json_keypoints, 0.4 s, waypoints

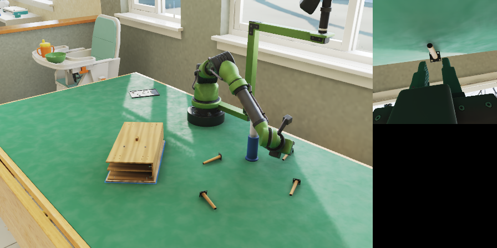R 31 450 43, -80 -20 -57, 25 -97 -1, 26. Camera 1105 1139 717, -59 -68 -42, -76 66 0
{"arm": {"points": [126.1, 473.9, 111.0, 24.8, 472.2, 42.7, 36.2, 427.8, 42.3]}}

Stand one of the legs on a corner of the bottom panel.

{"arm": {"points": [116.2, 470.4, 88.2, 14.9, 468.7, 20.0, 26.3, 424.2, 19.6]}}
